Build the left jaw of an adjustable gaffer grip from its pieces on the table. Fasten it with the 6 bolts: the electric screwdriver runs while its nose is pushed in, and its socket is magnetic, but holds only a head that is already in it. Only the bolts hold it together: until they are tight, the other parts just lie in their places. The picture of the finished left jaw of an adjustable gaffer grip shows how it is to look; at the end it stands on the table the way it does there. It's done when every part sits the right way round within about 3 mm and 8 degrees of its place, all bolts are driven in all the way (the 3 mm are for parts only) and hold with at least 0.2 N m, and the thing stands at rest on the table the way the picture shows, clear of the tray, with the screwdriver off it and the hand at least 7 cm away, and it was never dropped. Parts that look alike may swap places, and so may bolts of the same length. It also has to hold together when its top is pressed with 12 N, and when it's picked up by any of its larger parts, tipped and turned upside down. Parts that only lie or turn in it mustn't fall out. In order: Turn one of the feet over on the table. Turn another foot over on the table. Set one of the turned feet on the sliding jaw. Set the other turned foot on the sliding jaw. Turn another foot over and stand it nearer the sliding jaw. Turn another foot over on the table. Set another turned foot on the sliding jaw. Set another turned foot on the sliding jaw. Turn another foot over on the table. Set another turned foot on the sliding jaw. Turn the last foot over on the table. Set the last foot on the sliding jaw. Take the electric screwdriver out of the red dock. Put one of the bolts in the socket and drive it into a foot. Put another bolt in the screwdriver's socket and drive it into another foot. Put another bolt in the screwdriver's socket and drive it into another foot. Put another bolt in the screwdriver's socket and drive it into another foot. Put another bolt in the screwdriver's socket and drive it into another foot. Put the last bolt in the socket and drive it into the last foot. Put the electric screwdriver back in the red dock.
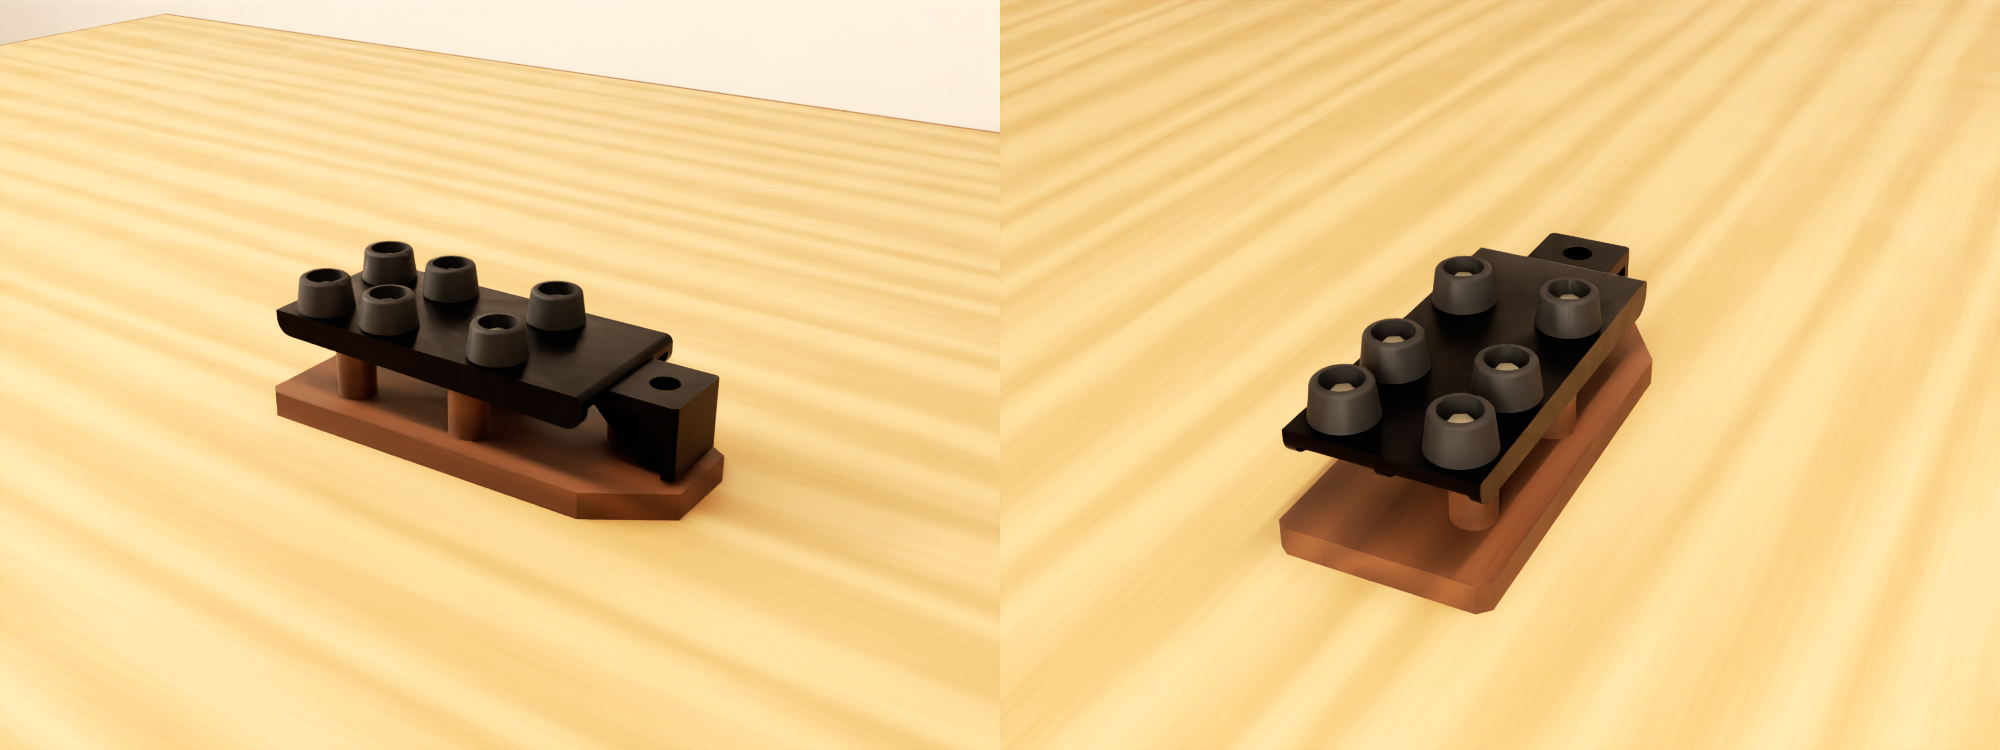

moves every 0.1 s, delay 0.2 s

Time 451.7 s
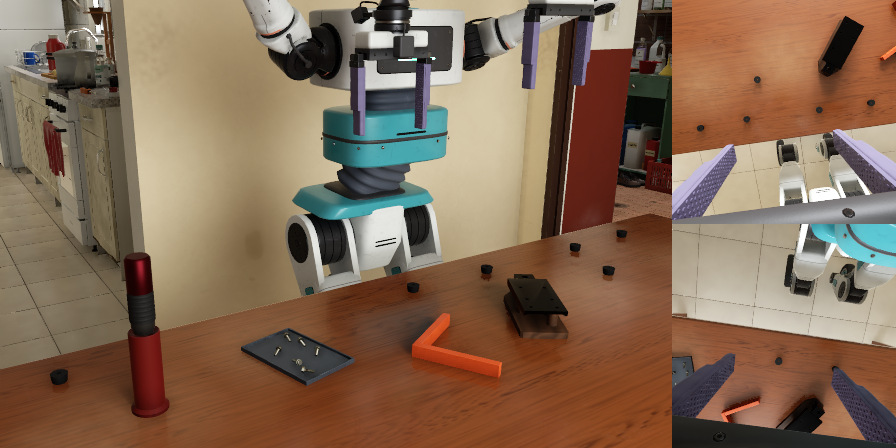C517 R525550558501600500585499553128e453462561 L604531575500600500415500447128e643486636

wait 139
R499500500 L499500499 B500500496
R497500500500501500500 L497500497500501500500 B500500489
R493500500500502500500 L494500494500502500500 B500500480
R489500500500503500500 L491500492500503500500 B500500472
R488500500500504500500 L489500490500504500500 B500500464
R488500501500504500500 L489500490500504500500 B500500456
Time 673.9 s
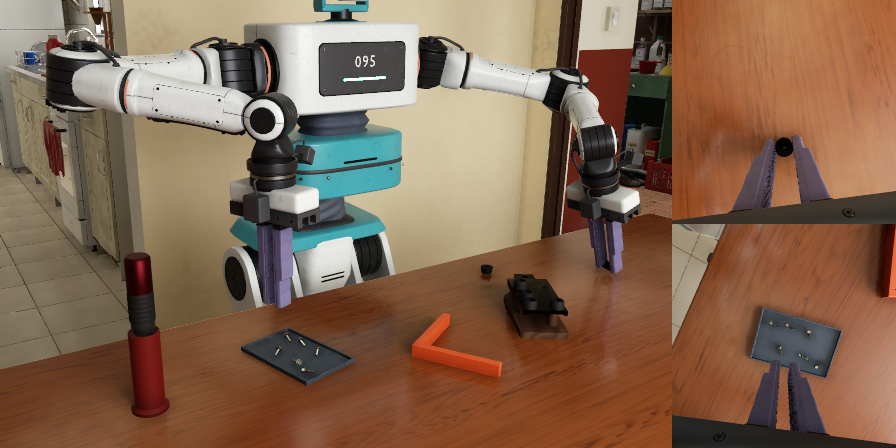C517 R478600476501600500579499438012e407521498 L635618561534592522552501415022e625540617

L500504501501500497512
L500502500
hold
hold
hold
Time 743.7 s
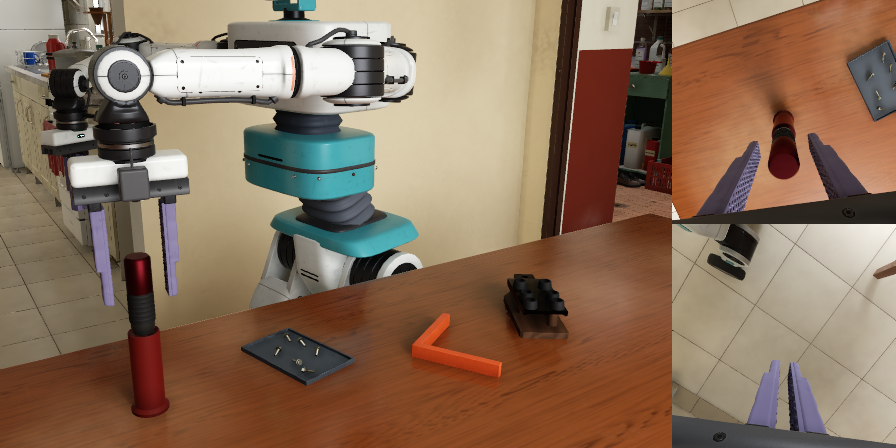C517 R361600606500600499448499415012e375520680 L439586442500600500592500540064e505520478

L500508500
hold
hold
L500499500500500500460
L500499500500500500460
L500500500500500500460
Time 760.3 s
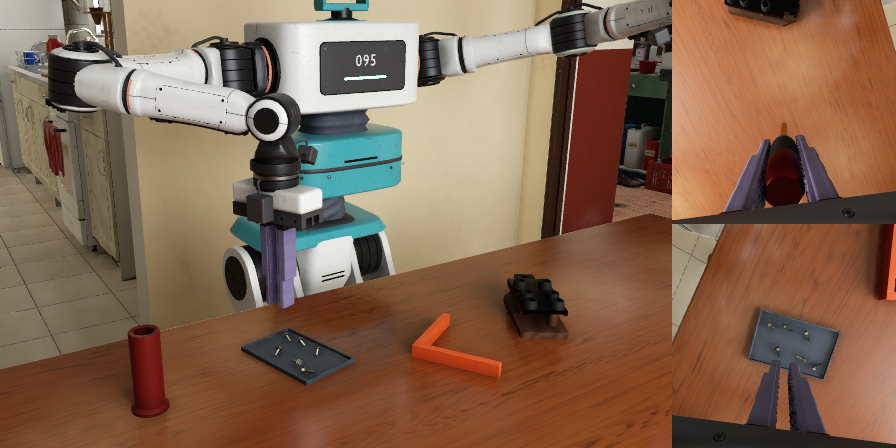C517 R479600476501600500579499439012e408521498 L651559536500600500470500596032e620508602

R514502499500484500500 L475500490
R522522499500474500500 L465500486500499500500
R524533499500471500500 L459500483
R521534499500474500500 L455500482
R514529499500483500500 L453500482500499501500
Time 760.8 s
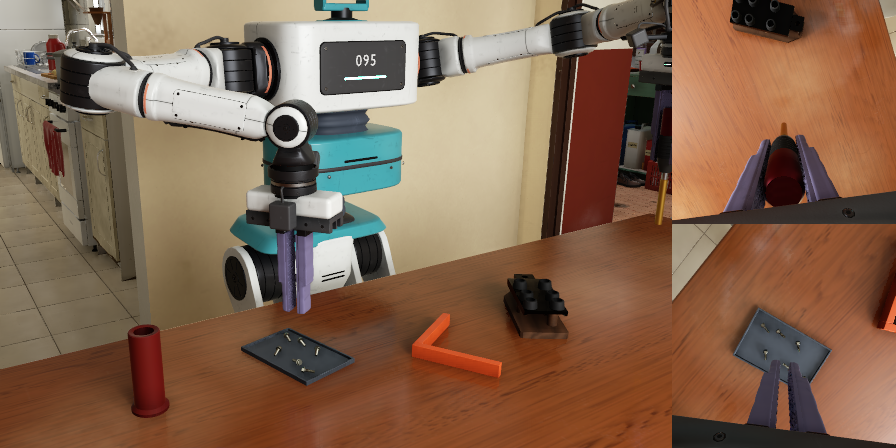C517 R488606475500600501595500470012e416523493 L636559530501600500470501595032e620508601

R506521500499493499500 L453500482
R501511500499498499500 L453500482500499500500
L452500482
L452500481500499501500
L453500482500499501500
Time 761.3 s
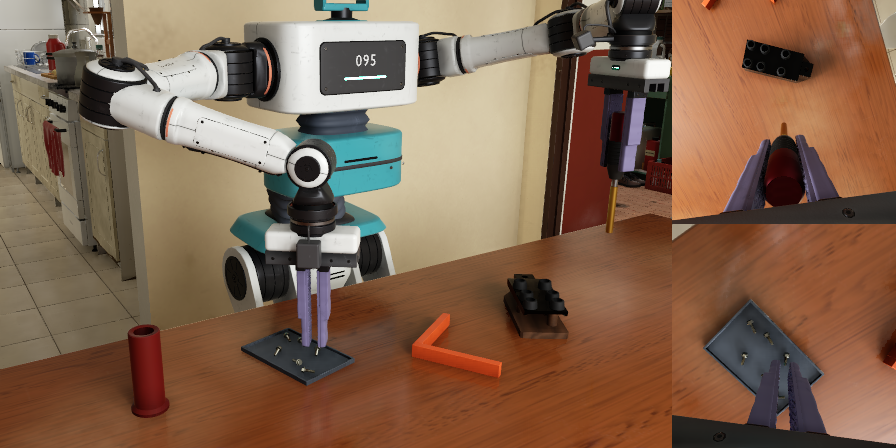C517 R492616475501600500599499486012e421526491 L610560520501600500468501595032e616507593

L455501483
L458502484500499500500
L468509488
L480517493
L491519497
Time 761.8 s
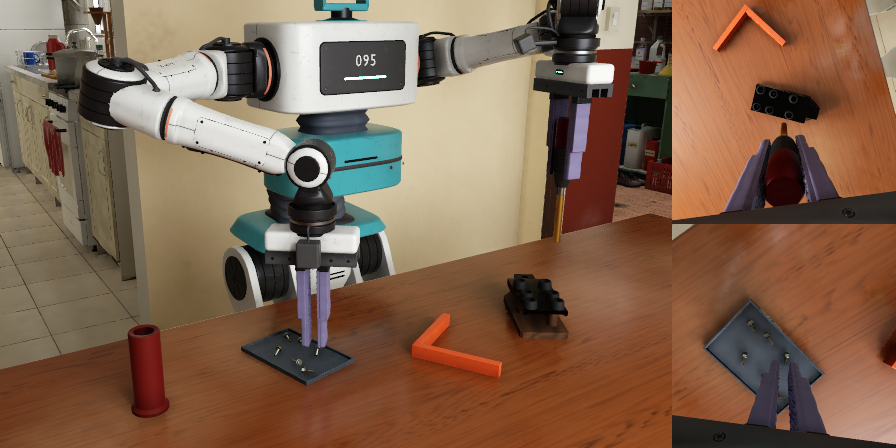C517 R492616475501600500599499486012e421526491 L587562511501600500466500594032e608507582

L497516499
L500510500
L500503500
hold
hold
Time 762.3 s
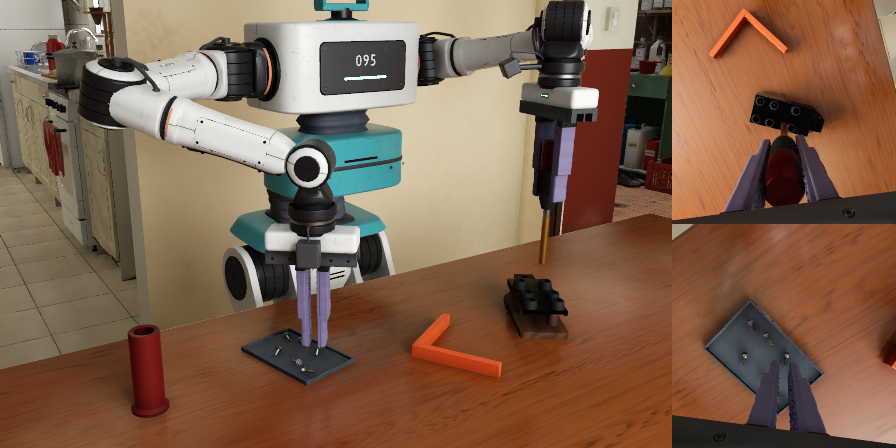C517 R492616475501600500599499486012e421526491 L585569510500600500466500594032e608511581

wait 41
R500501500500501500500
R501506500500503500500
R501509501500504500500
hold
hold
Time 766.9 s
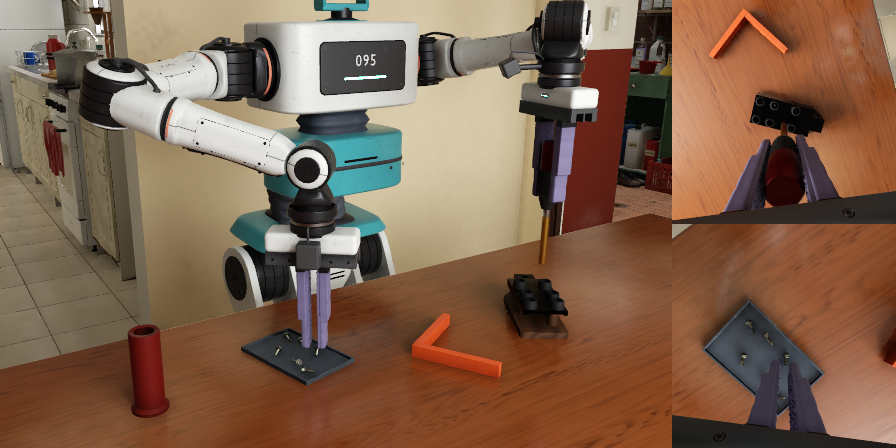C517 R492617475501600500599499483012e422527491 L584569510500600500466500594032e608511581

hold
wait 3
R500501500
R500503500
R500505500
R500505500
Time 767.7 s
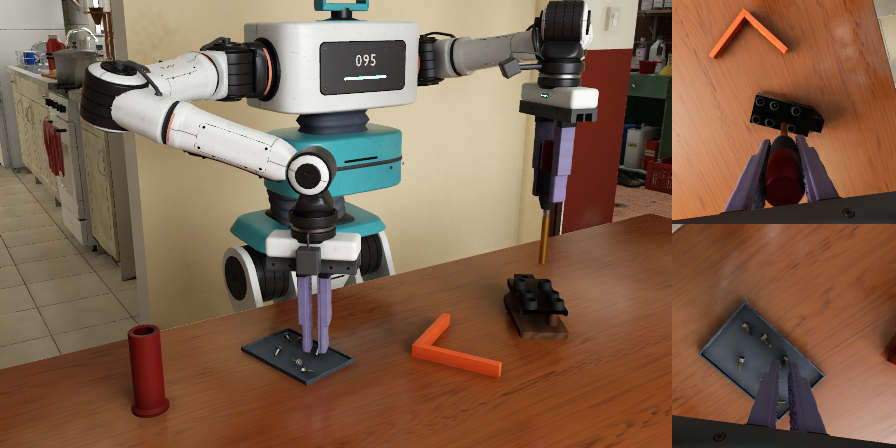C517 R492619475501600500598499482012e422527490 L584569510500600500466500594032e608511581

R500504500
R500503500
R500503500
R500503500
R500503500
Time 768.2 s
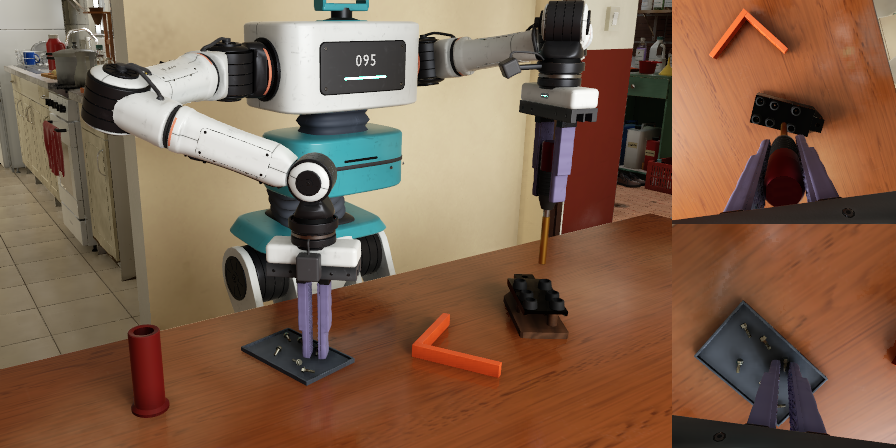C517 R492621475501600500598499482012e422528490 L584569510500600500466500594032e608511581

R500504499
R500500500
hold
hold
hold
hold
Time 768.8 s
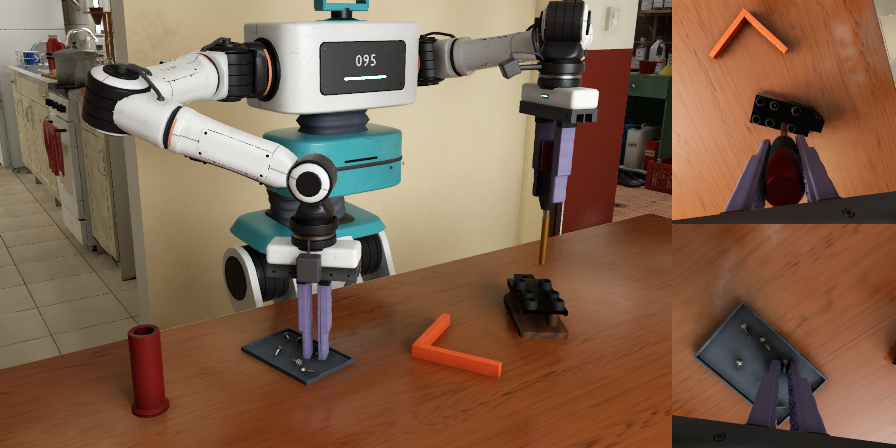C517 R492621475501600500598499482012e422528490 L584569510500600500466500594032e608511581

hold
hold
hold
hold
R500501500
hold
hold
R500502500500500500488
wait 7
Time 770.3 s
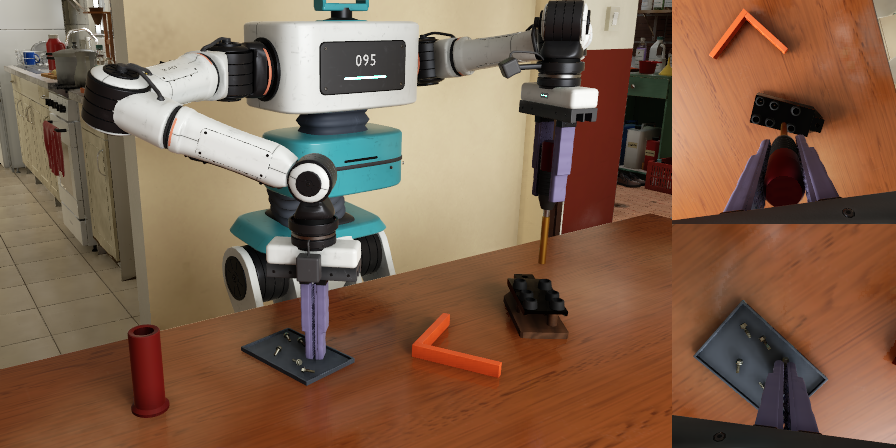C517 R492621475501600500598499482003e422528490 L584569510500600500466500594032e608511581

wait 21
R499502500
hold
hold
hold
hold
hold
hold
hold
hold
hold
hold
hold
hold
hold
hold
hold
hold
hold
hold
R499499500
R500492500
R503483501502502500500
R511475505505507499500
R522475510509512497500
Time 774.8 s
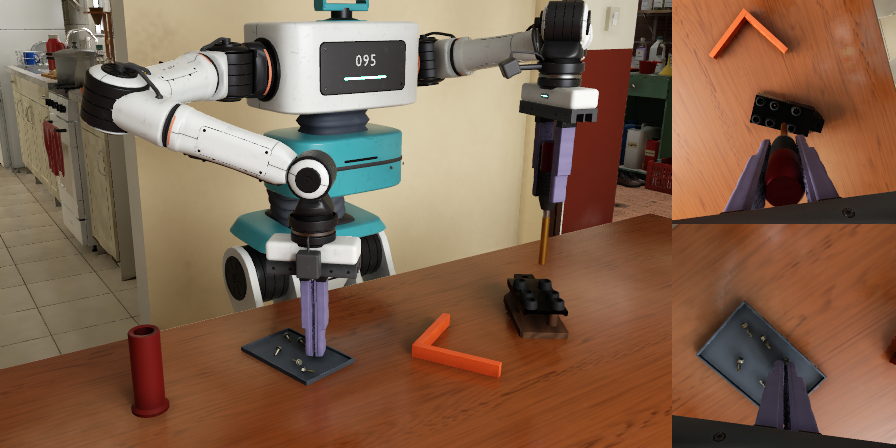C517 R493617476501600501598499481003e422527490 L584569510500600500466500594032e608511581

R533482515514517496500
R540488518517520494500 L500499500499500502500
R544491520517522491500 L499499501498500506500
R545491520516522490500e510506498 L497499502496500512500
R545491520515522488500 L495500502493500518500
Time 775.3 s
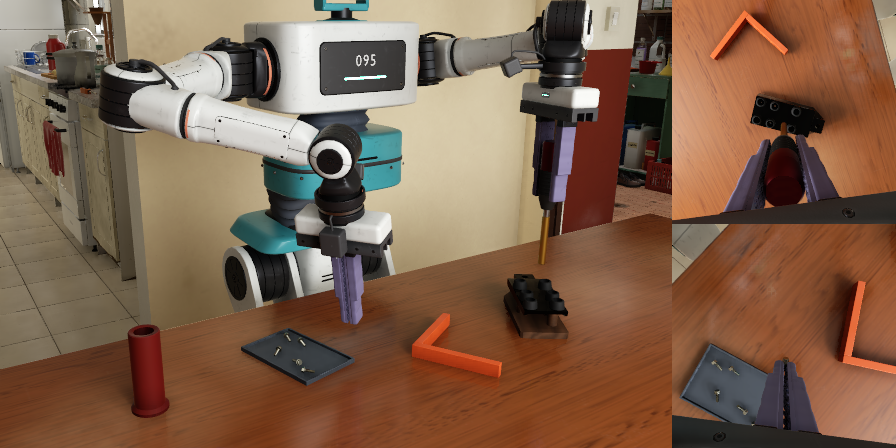C517 R511608484515596524586500450003e430528488 L584569510496600499466500594032e609511582

R545491521514522487500 L494502502491500522500
R545492521513522486500 L494504503492500524500
R546491521512522485500 L494504502492500522500
R546491520511522484500e495510502 L495504501494500516500
R545492519509521484500 L497503501496500510500
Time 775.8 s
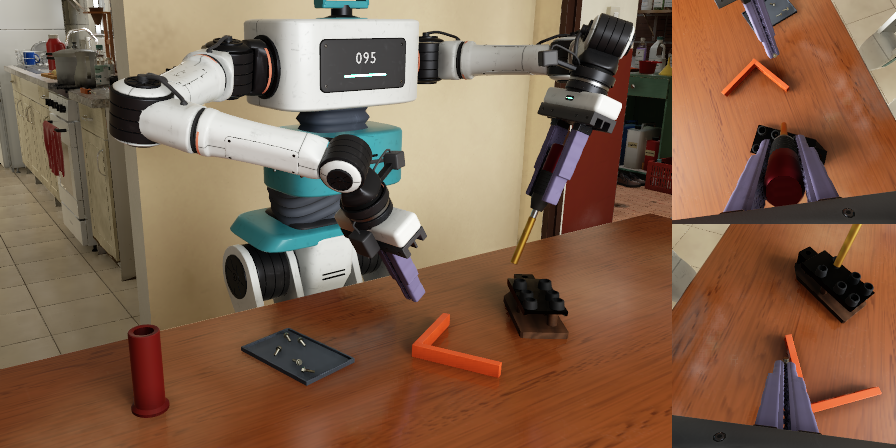C517 R536603495549580535558500419003e431533488 L581571512458590485466500594032e619523595

R540495517506516487500
R535499515503510491500
R532502513501506495500
R527505511501504497500
R520505508
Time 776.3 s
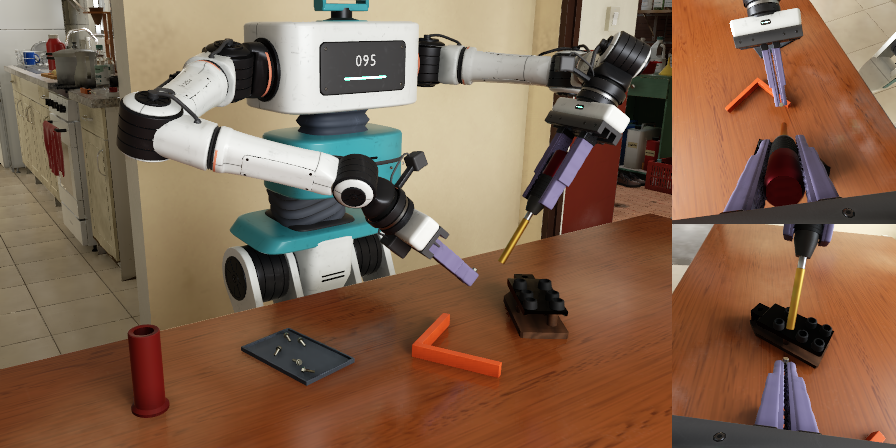C517 R557601503571565527535500406003e437537487 L580572512451585482466501594032e620527598

R513504505
R506502502 L499499500
hold
hold
hold
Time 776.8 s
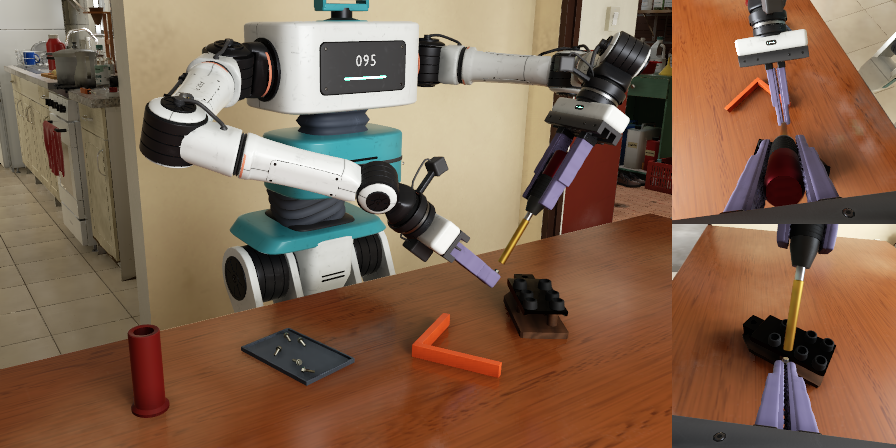C517 R564603505573564526534500406003e442539487 L580572512451585482466501594032e620527598

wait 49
L500500500
L498504500
L497507499
R500499500
L499501500
hold
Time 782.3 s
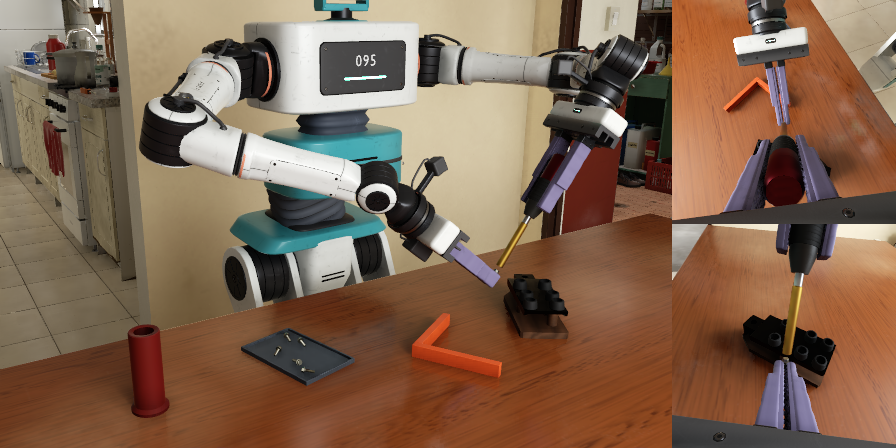C517 R564603505573564526534500406003e442539487 L580574511451585482466501594032e620528598

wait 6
L499500501
hold
L499500501
L499499500
L499499499
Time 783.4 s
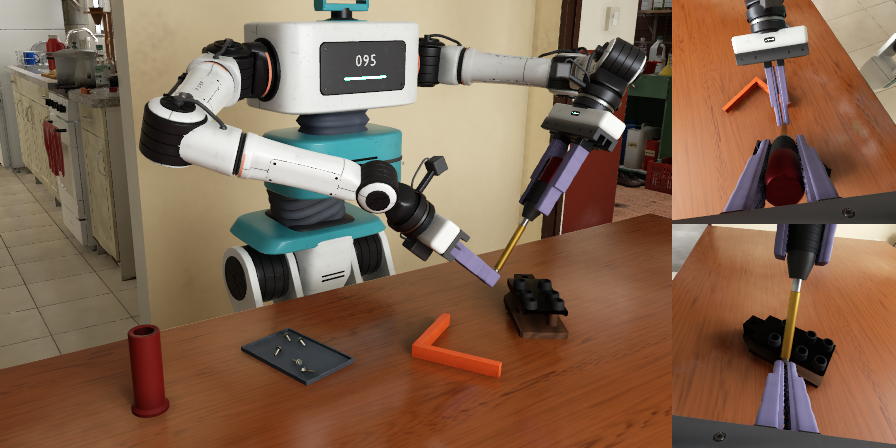C517 R564602505573564526534500406003e442539487 L579574512451585482466501594032e620528598

L500500498
hold
L501501500
L501501501
L501501502
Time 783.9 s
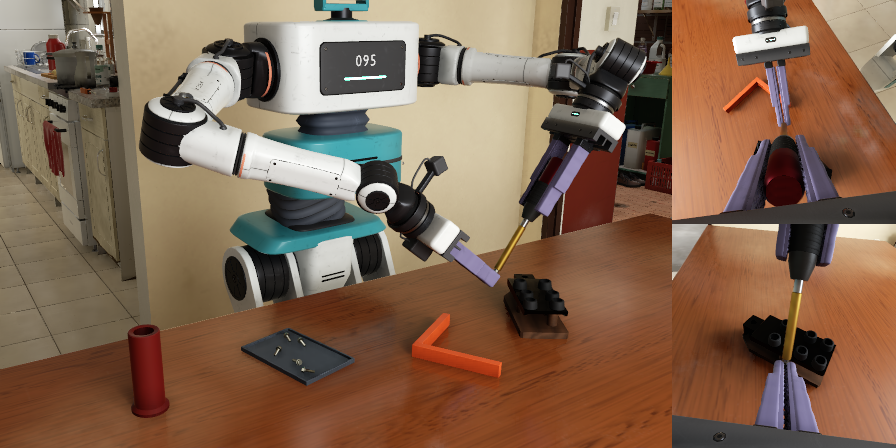C517 R564603505572564526534500406003e442539487 L579574511451585482466500594032e620528597

L499500502
L498500501
L498499500
L498499499
L498500498
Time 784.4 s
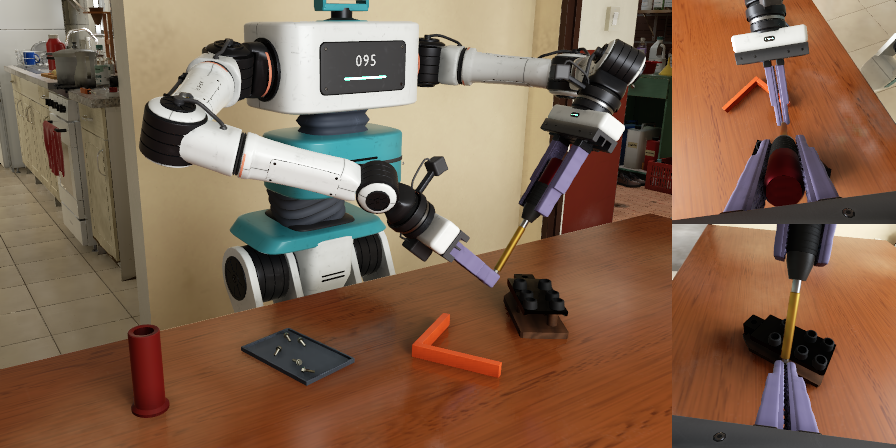C517 R564603505572564526534500406003e442539487 L579575512451585482466501594032e620528598

L499501498
L500501498
L501502500
hold
L500502502
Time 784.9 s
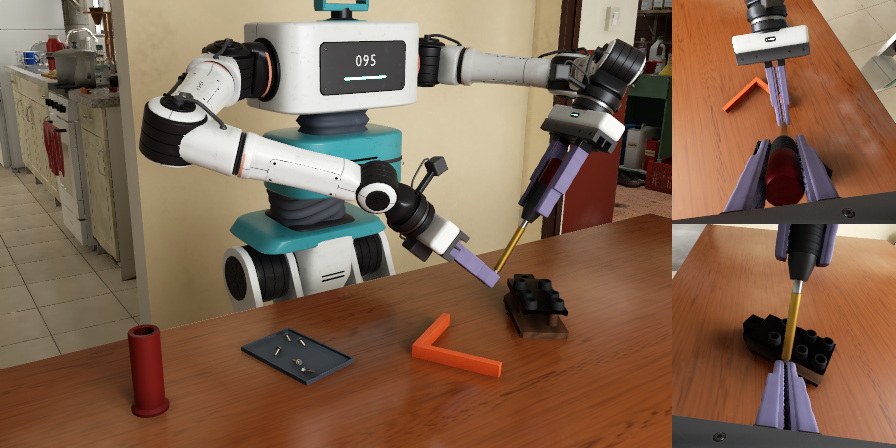C517 R564603505572564526533500406003e442538487 L579575511451585482467500594032e619528597

L499502502
L498502501
L498501499
hold
hold
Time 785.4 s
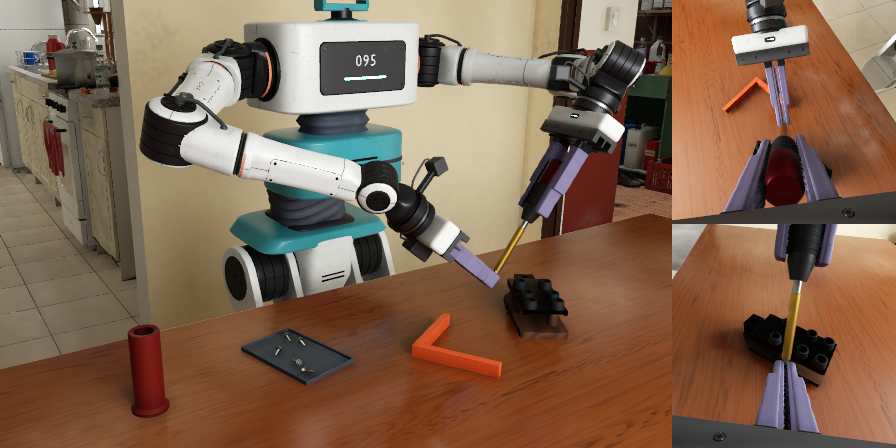C517 R564603506572564526534500406003e442538487 L579575512451585481466501594032e620528598

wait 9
L499502500
L498503500
L497503500
L497504499
L497504499
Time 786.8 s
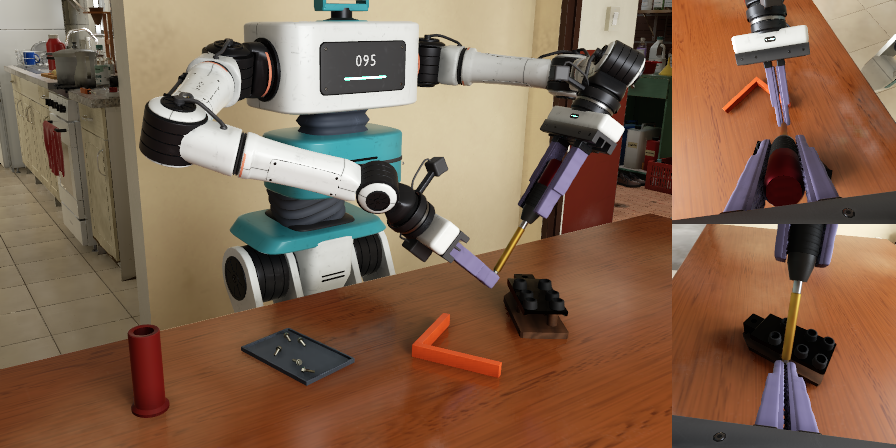C517 R564603505572565526534500406003e442538487 L579575511451585482466501594032e620528598

L496504499
L496503499
hold
L499501500
L500499501
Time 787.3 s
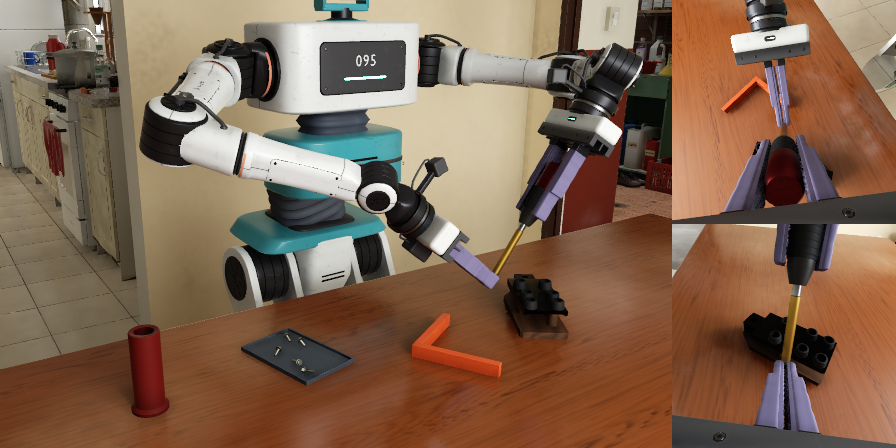C517 R563603505572565525534500406003e442538487 L578576511451585482466501594032e619529597

L501498501
hold
hold
hold
hold
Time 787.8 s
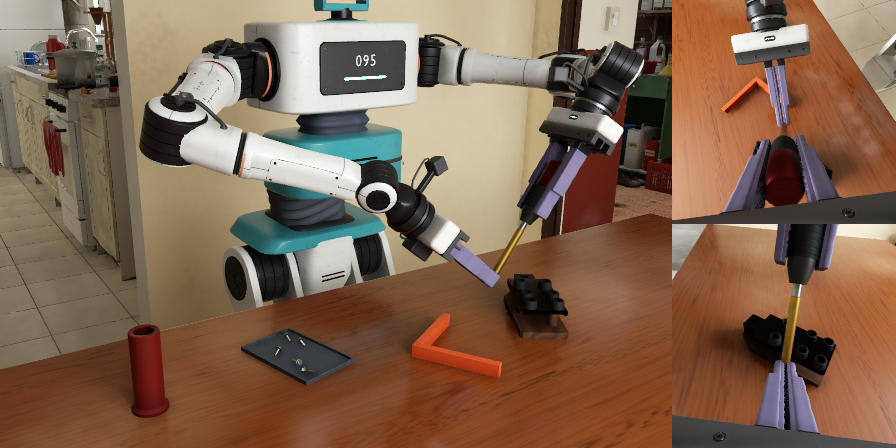C517 R564603505572564526534500406002e442538487 L578576511451585482466501594032e620529598

hold
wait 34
R501499500500500499514
R501499500500500499510
hold
R500499500
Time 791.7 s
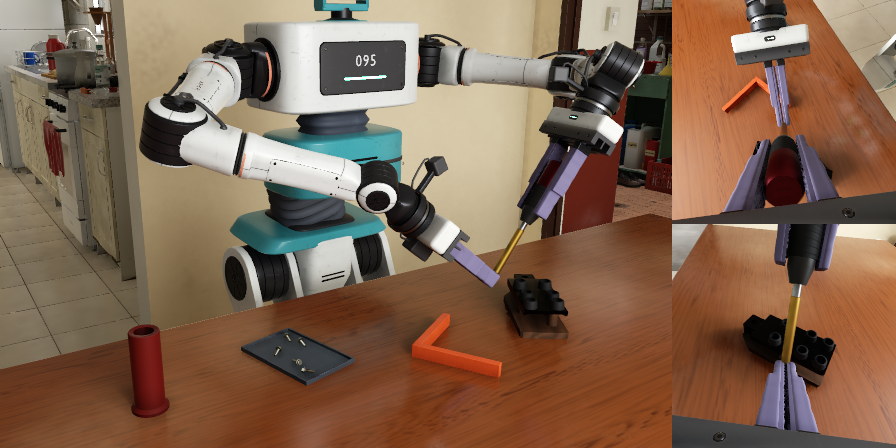C517 R564603505572564526534500406002e442539487 L578576511451585482466501594032e620529598

hold
hold
hold
hold
hold
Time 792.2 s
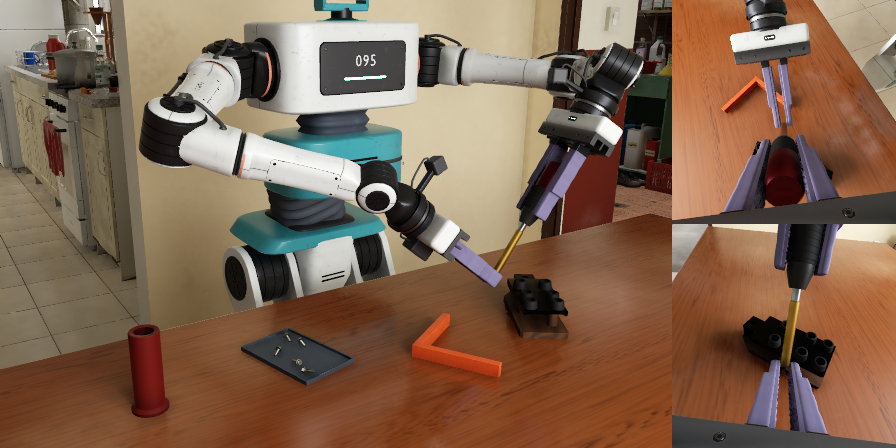C517 R564602506573563526534500406012e442539487 L578576511451585482466501594032e620529597

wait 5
L500498500
L503494501
L507488502501500500500
L510485499503500495500
R500500501500500500494 L511486494505500487500
R501497502 L511490489507500479500
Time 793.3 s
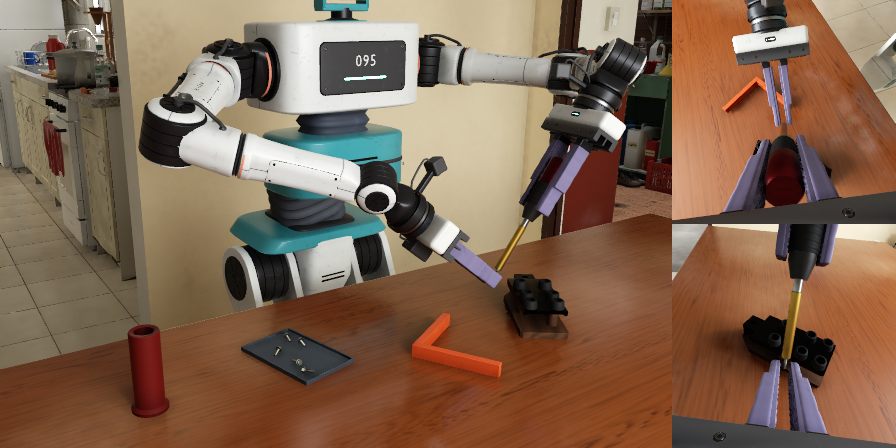C517 R564603505573564526534500406012e442539487 L580573512451586483466500594032e619526596

R502494504 L511494484509500474500
R514495513 L509498483509500474500
R528498522e532493497 L507502486508500477500
R538499528 L506507491505499485500
R541500530 L503511496502500494500
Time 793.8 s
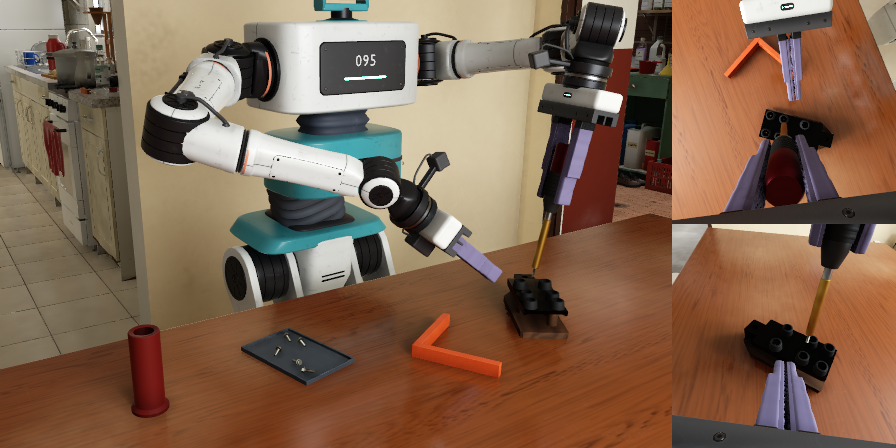C517 R568601510573563526534500406002e449537486 L585569504491600497467500594032e605512578

R537502528 L501508499500500498500
R530504522 L500503500
R518509513
R507515505
R501515501
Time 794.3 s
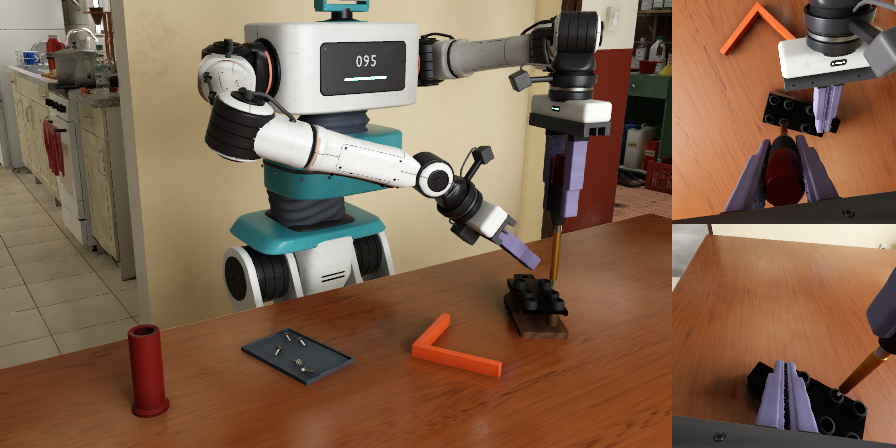C517 R587602524573564526534500406002e469538488 L587573503501600500466500594032e603513575

R500510499
R499505500
hold
hold
hold
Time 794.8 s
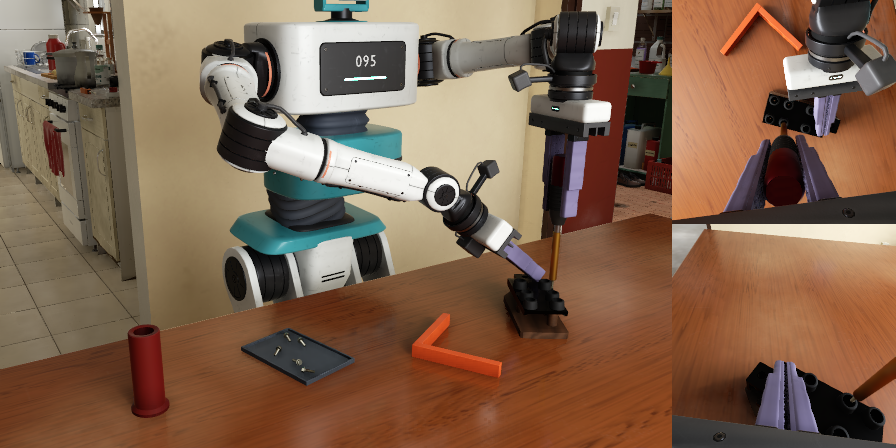C517 R588608524573564526534500406002e469541489 L587573503501600500466500594032e603513576

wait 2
R500502500
R500504500
R500506500
hold
R499507500
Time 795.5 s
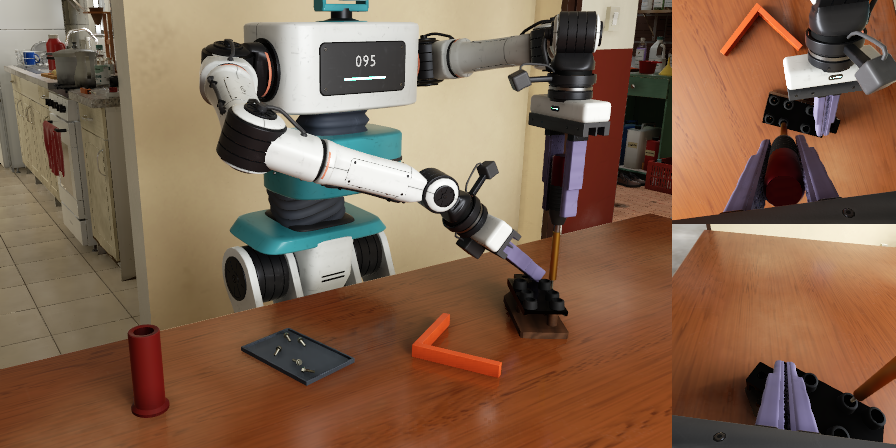C517 R589608524573563526534499406002e469542489 L587573503501600500466500594032e603513575

hold
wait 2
Re498509502
R498509500
hold
hold
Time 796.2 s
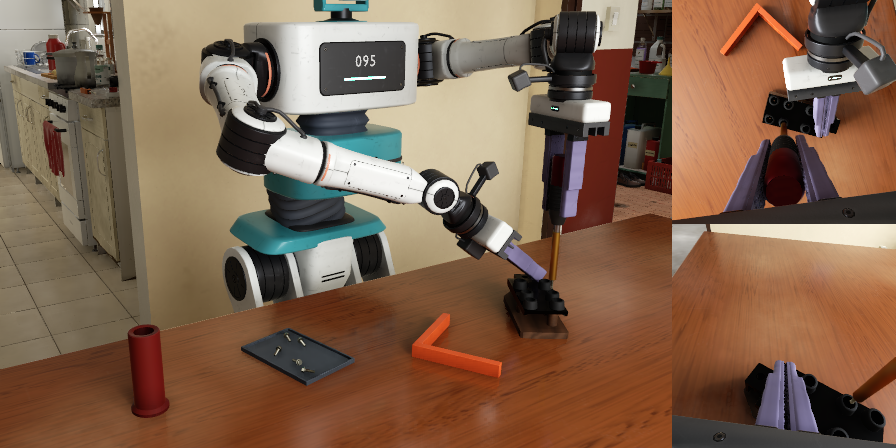C517 R589608524574562526534499406002e469544490 L587573503501600500466500594032e603513575

R497510500
hold
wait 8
R497511500
hold
hold
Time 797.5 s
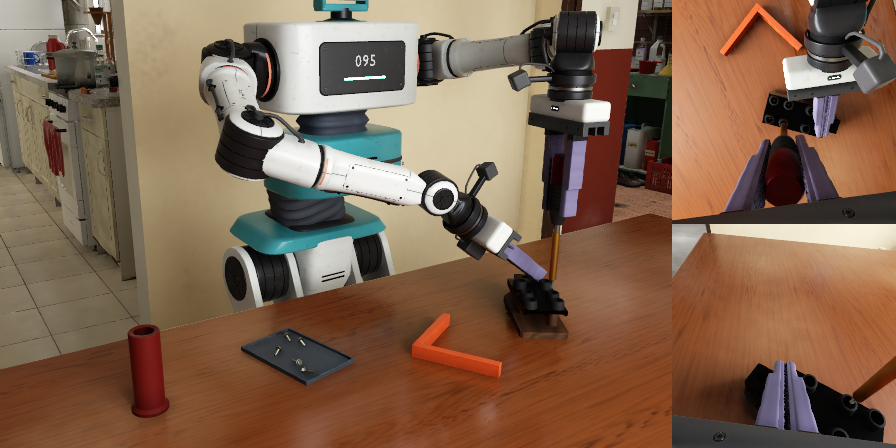C517 R589608524574562526534499406002e469544490 L587573503501600500466500594032e603513575

hold
hold
hold
hold
hold
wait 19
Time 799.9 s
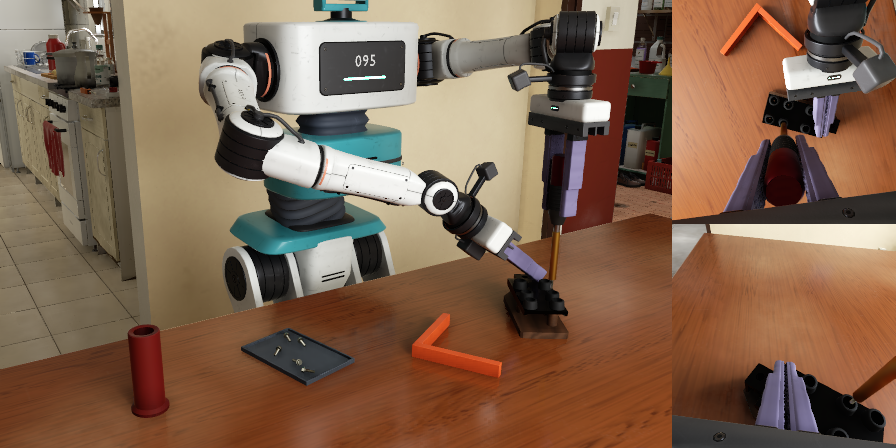C517 R589608524574562526534499406002e469544490 L587573503501600500466500594032e603513575

hold
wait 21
L502502499
L503503499
L502505499
L501505500
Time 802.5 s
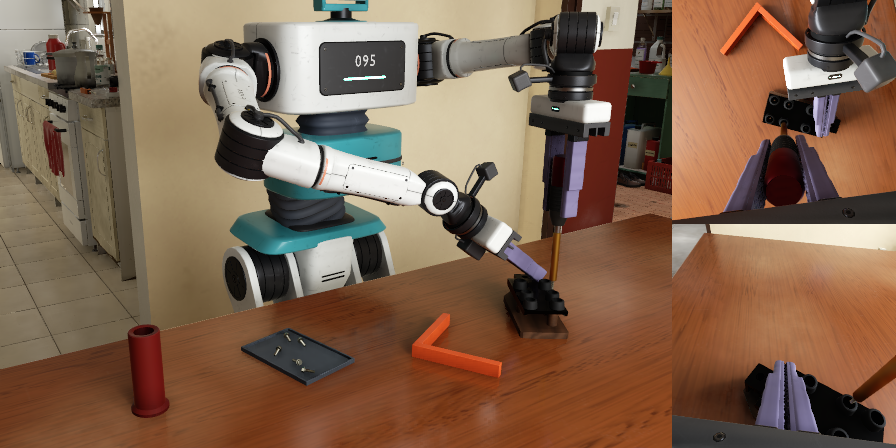C517 R589608524574562526534499406002e469544490 L587574503501600500466500594032e603513575

L500504500
L500503499
L500502499
hold
hold
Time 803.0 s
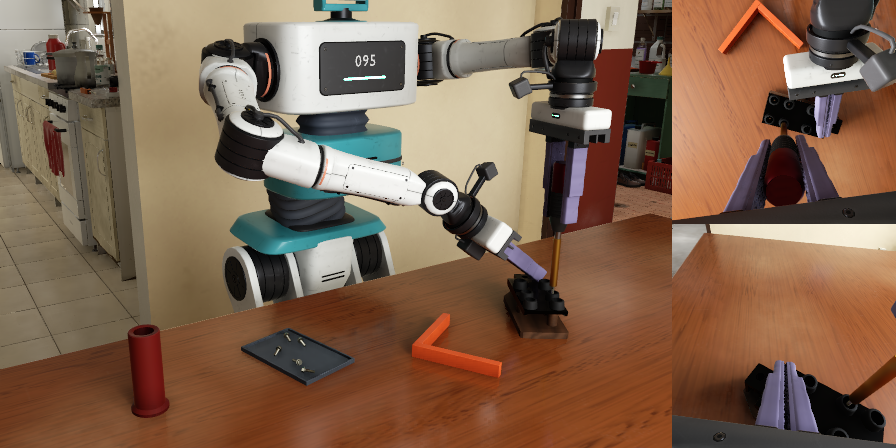C517 R589608524574562526534499406002e469544490 L587576503501600500466500594032e603514575

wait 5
L501501500
L501502500
hold
L500502499
L500502499
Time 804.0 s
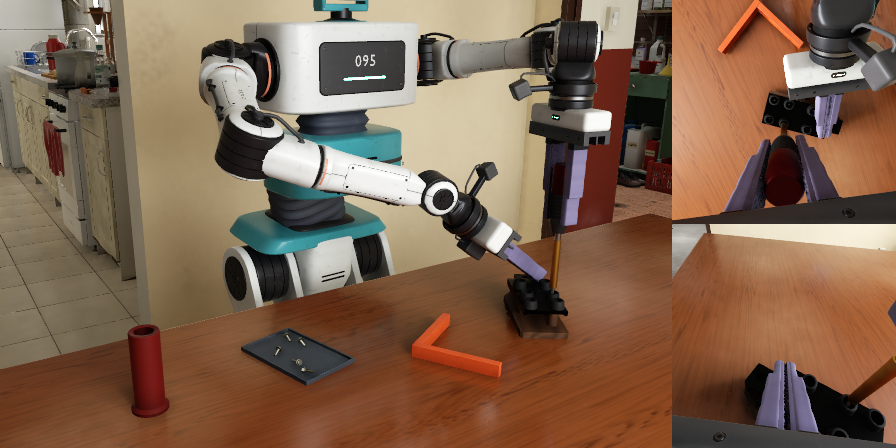C517 R589608524574562526534499406002e469544490 L587577503501600500466500594032e603514576

L501502499
L501502500
hold
hold
L500501499
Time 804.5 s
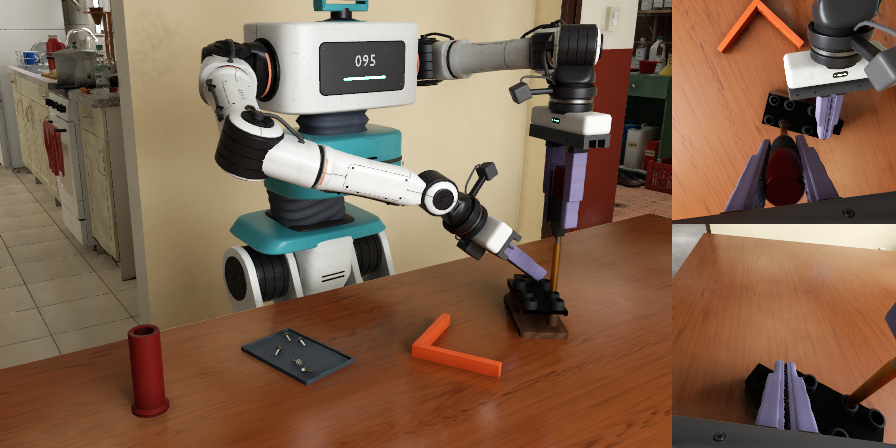C517 R589608524574562526534499406002e469544490 L587578503501600500466500594032e603515576

L500501500
hold
L500501500
L500502500
L500502500
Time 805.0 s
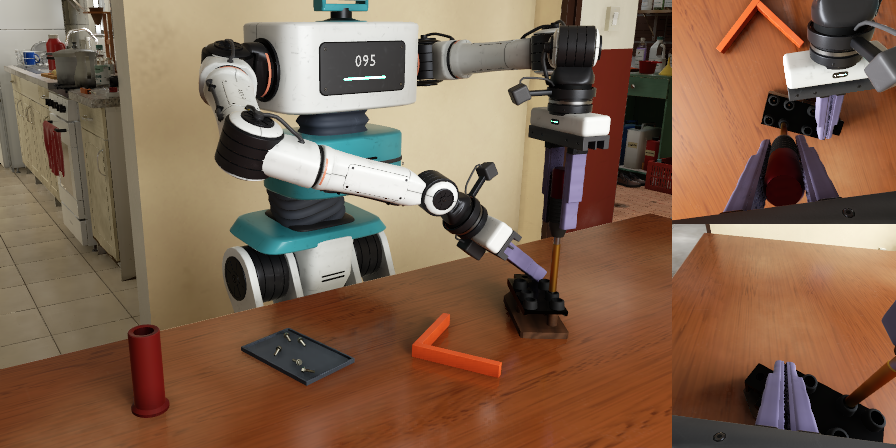C517 R589608524574562526534499406002e469544490 L587578503501600500466500594032e604515576

L501502500
L501502500
L501503500
L501504499
L501500499
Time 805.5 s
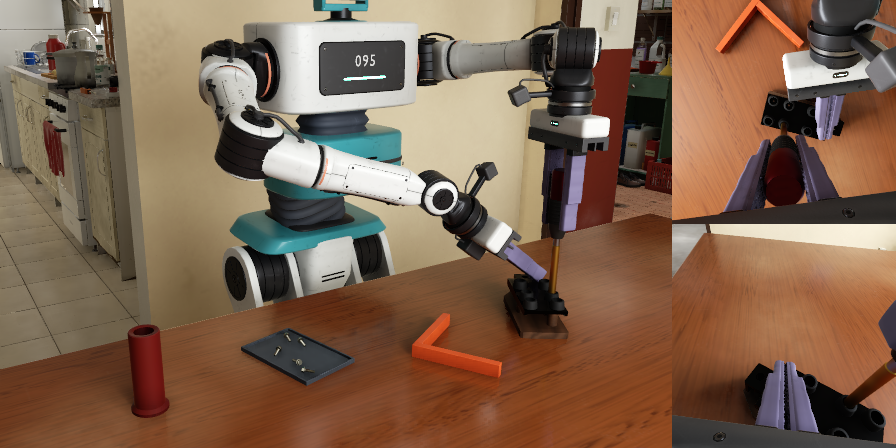C517 R589608524574562526534499406002e469544490 L587579503501600500466501594032e604516576

hold
hold
L500500500
hold
hold
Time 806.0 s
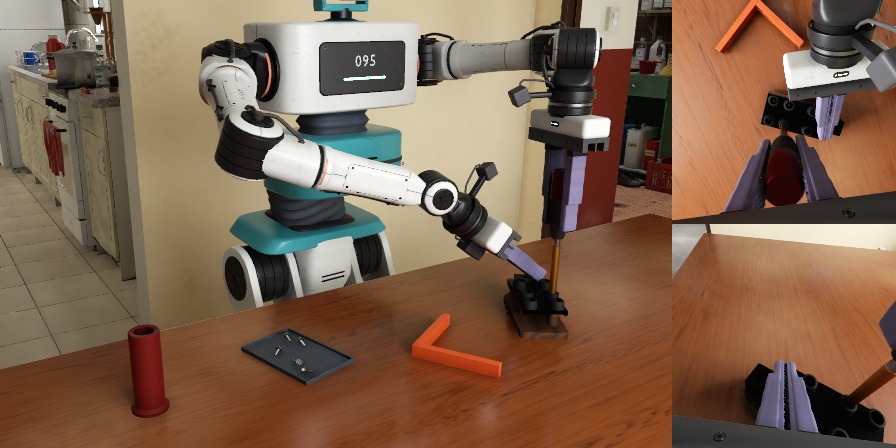C517 R589608524574562526534499406002e469544490 L587579503501600500466500594032e604516576

hold
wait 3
L499500499
hold
L500501499
L501501499
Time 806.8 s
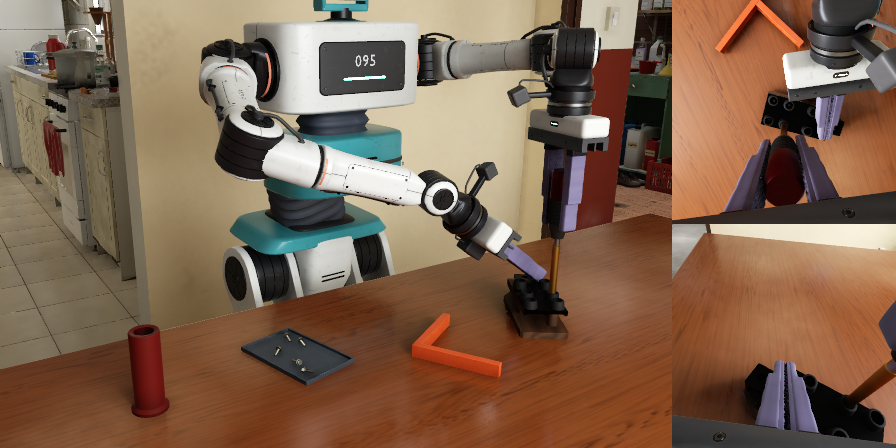C517 R589608524574562526534499406002e469544490 L587579503501600500466500594032e603515575

L501501499
L501501500
hold
L501501501
L500501501
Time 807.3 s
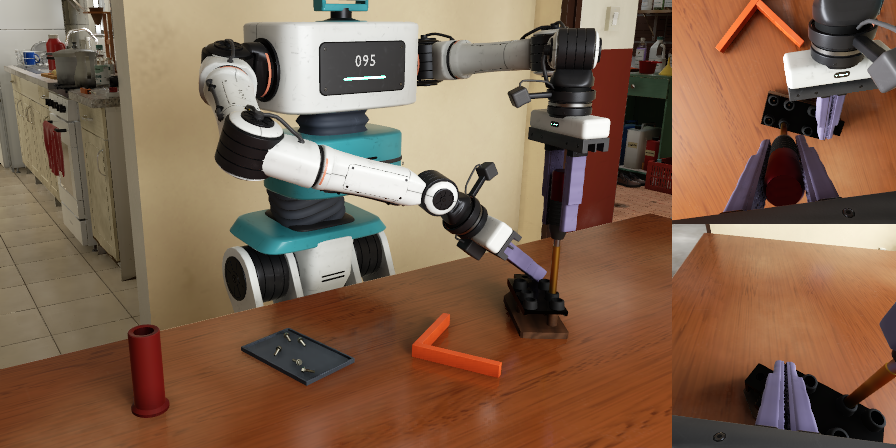C517 R589608524574562526534499406002e469544490 L587579503501600500466500594032e604516576

L499501500
hold
L499501499
hold
L500501499
